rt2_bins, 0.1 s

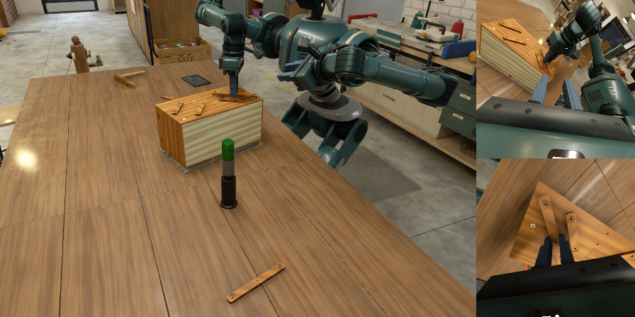R 425 36 949, 0 0 -100, 73 68 1, 15. L 409 253 1069, 0 -94 -34, -87 -17 47, 30. Base. Camera 1064 917 1373, -51 -68 -53, -80 60 0

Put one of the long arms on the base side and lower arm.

0 128 127 127 128 128 128 255 128 128 128 128 128 128 186 128 128 128
